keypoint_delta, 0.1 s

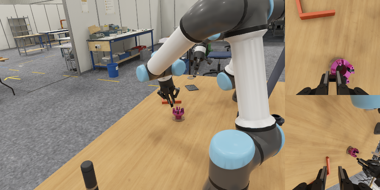R 331 405 1296, -32 77 -55, -9 -60 -79, 25. L 126 469 1019, 22 96 16, 93 -17 -31, 14. Camera 586, -3 38 92, 100 8 0

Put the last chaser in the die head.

R520501515520506505495507512 L500501501495501502505499498
